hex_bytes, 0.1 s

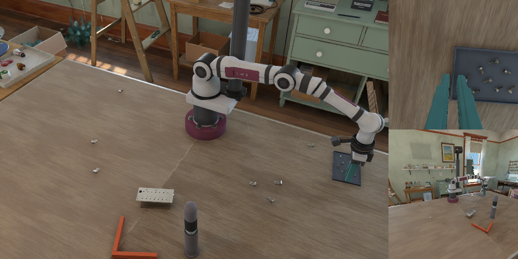R 526 923 787, 1 100 0, 32 0 95, 10. Camera 1718, -1 67 75, 100 1 0

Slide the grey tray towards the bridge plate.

80080081A800800800DF7
